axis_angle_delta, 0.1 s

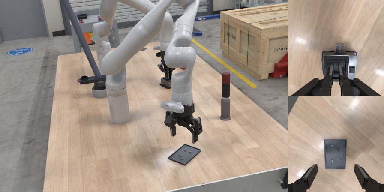R 259 -694 82, 0 0 -100, -62 78 0, 85. L 384 -16 67, 0 -1 -100, 93 37 0, 12. Camera -45 -1741 753, 14 90 -41, 98 -20 -9

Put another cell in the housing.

left position: 0.2 -0.1 1.5; rotation: -0.28 -0.62 0.73 0.1; gripper: 5.0
